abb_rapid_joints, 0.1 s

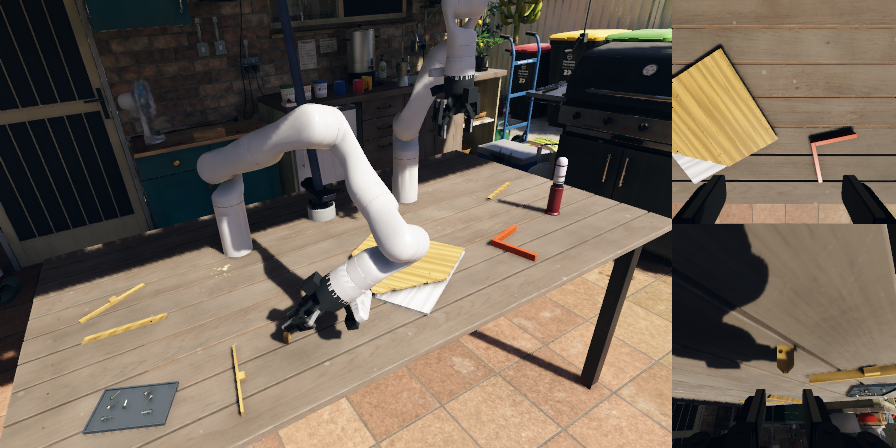R joints 24 69 18 56 13 96 37, 537 -329 64, -48 -60 -64, 78 -62 0, 30. L joints 124 -27 81 98 27 87 134, 387 248 341, 0 0 -100, 0 100 0, 85. Camera 1196 -536 641, -80 39 -46, 47 88 -7
T_ROB_R: MoveAbsJ [23.5,69.0,17.9,56.3,13.3,95.8,37.2], vmax, fine, tool0;
T_ROB_R: g_MoveTo 29.8;
T_ROB_L: MoveAbsJ [124.1,-27.2,80.5,98.0,26.9,87.0,133.8], vmax, fine, tool0;
T_ROB_L: g_MoveTo 85.4;

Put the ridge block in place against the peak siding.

T_ROB_R: MoveAbsJ [23.3,69.9,17.9,55.7,13.2,95.7,36.9], vmax, fine, tool0;
T_ROB_L: MoveAbsJ [124.2,-27.3,80.6,98.0,26.9,87.1,133.8], vmax, fine, tool0;
